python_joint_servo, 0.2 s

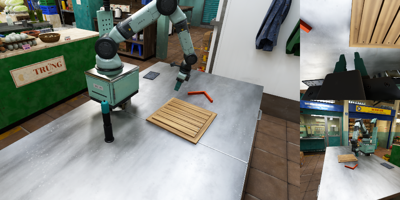R joints -34 49 6 106 5 37 24, 312 256 98, -25 -3 -97, 17 -98 -2, 24. Camera 711 -725 649, -45 72 -53, 84 54 2
arm.servo_j([-0.591, 0.857, 0.105, 1.856, 0.091, 0.650, 0.414])
arm.gripper.move(0.024)

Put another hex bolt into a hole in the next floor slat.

arm.servo_j([-0.650, 0.887, 0.145, 1.812, 0.136, 0.736, 0.477])
